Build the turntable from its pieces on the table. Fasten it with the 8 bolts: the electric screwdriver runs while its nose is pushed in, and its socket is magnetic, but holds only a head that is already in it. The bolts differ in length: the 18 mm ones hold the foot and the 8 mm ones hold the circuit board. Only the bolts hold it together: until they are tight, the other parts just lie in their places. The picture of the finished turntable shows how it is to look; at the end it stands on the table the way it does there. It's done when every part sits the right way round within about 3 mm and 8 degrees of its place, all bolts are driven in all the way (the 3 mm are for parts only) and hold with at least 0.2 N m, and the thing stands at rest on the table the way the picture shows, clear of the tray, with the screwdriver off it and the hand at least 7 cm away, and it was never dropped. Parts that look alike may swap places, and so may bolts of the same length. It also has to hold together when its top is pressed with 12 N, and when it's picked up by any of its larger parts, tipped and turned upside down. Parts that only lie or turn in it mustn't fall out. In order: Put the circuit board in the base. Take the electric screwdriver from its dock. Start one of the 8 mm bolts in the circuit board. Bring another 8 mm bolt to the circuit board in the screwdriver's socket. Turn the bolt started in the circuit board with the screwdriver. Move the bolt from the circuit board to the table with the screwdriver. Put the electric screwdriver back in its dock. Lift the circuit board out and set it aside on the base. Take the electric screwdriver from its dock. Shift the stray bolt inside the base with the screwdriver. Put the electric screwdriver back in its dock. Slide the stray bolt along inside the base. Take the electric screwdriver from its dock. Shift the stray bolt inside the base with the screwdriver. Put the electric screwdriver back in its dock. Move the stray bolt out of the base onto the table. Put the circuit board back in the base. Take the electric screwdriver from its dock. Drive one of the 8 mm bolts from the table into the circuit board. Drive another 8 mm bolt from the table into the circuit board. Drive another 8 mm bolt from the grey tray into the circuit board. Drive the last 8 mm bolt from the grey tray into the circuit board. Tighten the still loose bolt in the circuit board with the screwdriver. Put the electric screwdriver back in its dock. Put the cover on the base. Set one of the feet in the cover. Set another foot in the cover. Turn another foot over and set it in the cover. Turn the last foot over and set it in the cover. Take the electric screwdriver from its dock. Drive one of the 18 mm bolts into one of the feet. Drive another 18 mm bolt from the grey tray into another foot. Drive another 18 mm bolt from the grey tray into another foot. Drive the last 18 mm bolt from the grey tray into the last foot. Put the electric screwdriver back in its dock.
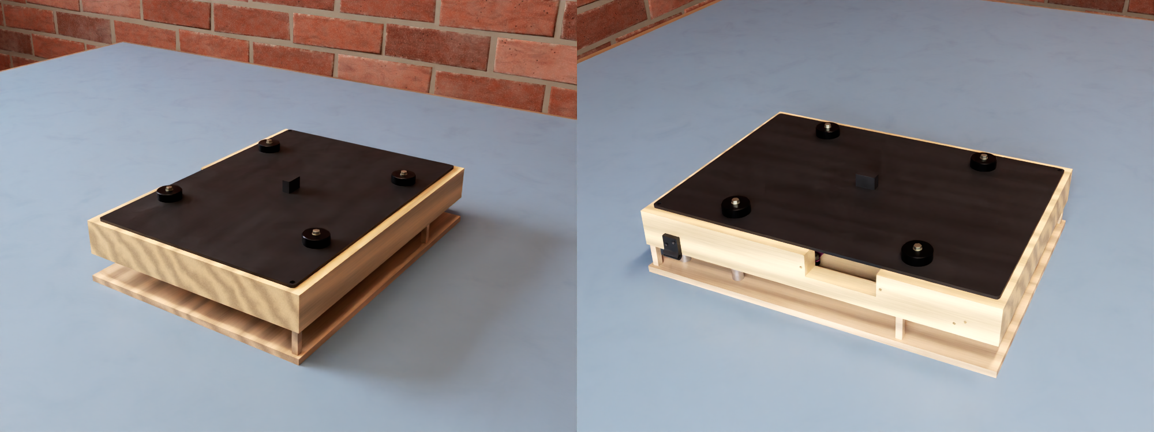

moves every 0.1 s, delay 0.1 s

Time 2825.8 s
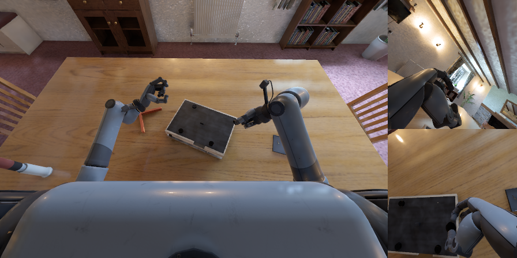C562 R541624325416552483541580544008t517528607i525562609m506544571r487540563e589612240 L470610356600500502502534406019t518478608i526430609m506456575r487460566e414613246 E500562

R458490520499504512500
R458490521499504512500
R458491522498505511500
R458491522498505511500
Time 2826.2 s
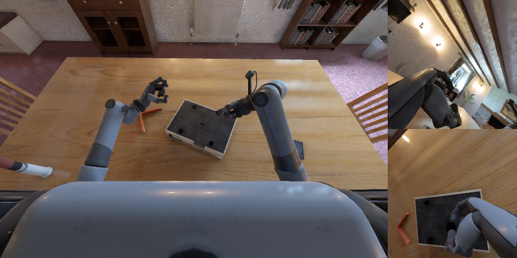C562 R524620334408538486530587540008t517528607i525562609m506544571r487540563e582615248 L471610356600500502502534406019t518478608i526430609m506456575r487460566e414613246 E500562

R458491522499505511500
R458492523500505511500
R459492522500505511500e479501516
R458492520500504512500e489498517
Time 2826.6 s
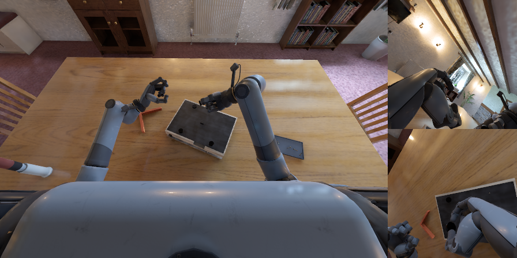C562 R502615345402520493516592535008t517528607i525562609m506544571r487540563e569616259 L471610356600500502502534406019t518478608i526430609m506456575r487460566e414614246 E500562

R459492519500504511500e496496518
R464493518500505510500e500494518
R472494514500504508500e504494515
R482496509500503506500
